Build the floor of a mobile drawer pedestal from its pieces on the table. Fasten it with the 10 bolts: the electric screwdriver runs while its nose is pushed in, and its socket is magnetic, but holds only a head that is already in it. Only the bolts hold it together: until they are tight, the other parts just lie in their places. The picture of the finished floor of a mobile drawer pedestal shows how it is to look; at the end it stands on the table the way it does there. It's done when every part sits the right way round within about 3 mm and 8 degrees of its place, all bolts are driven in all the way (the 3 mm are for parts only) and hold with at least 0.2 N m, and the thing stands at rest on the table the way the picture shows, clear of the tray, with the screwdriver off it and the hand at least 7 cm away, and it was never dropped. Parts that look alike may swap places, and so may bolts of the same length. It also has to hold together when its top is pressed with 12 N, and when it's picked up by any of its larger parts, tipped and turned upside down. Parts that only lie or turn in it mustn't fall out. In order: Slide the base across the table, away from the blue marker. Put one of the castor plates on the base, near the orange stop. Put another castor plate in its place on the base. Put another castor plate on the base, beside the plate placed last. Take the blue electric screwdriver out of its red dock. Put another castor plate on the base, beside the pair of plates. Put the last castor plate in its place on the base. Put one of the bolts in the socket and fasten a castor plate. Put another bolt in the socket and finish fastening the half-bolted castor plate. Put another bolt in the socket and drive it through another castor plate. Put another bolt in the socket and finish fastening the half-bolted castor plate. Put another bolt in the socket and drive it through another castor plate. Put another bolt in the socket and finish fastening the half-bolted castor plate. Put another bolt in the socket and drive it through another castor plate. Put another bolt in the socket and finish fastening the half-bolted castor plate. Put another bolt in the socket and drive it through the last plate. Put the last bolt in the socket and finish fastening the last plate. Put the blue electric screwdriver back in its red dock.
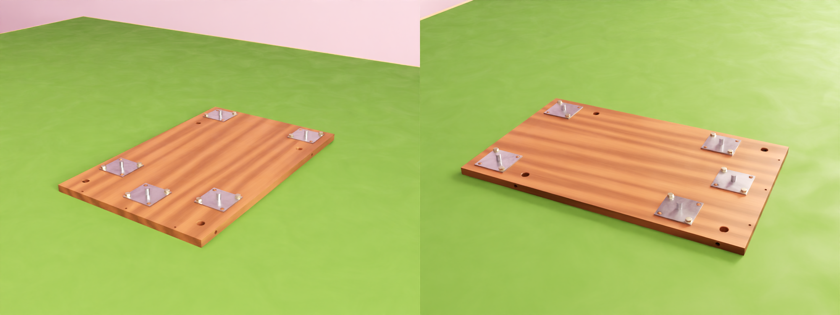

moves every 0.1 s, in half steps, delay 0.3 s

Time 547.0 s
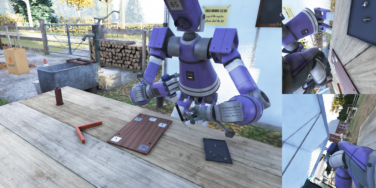C521 R543555439590457503499491400000t535565602i520538568m506537567r491534561e505602533 L545603436413547515478491403000t518459606i520447608m507455563r490457556e630587454

L492492500
Rm500507491 L492490500i501506496
L492490500t500495497
hold
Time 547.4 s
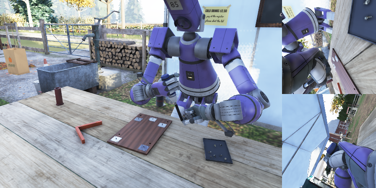C521 R543554439591458503499491400000t535565602i520538568m505537567r490534561e505602533 L544602436413547515478491403000t519458605i519446608m507455563r490457556e630587453

Rt498503498 L494492500t499496498
Rm501507491r500510493
hold
Ri501506490 Li501504498
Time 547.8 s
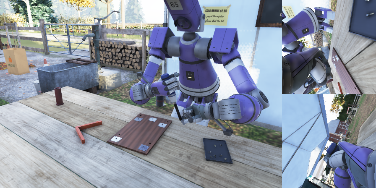C521 R543554439591459503499490400000t535565602i520538568m505537567r490534561e504601532 L543601436413547515478491403000t519457605i519446608m507455563r490457556e629587453

hold
Rt499502499 Lt499496498i501505497
Rt500501500
Rt499500500
